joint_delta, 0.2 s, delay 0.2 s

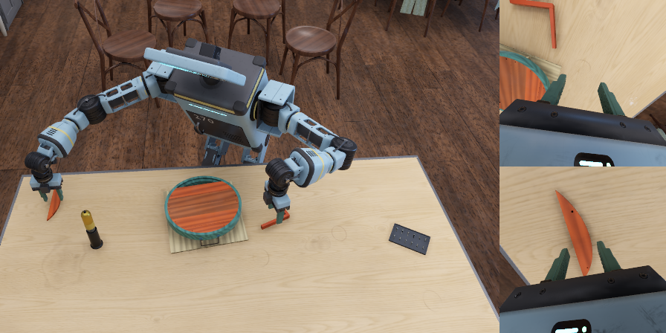R joints 102 45 -80 45 -97 81 -32, 615 -502 36, 0 0 -100, -52 86 0, 52. L joints 118 72 -74 106 94 -105 -10, 459 415 245, 0 0 -100, 71 71 0, 61. Torso joints 390. Base. Camera 1421 709 1495, -65 -27 -71, -41 91 3

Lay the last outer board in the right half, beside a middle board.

R488494500485501486491500 L500500500500500500501500
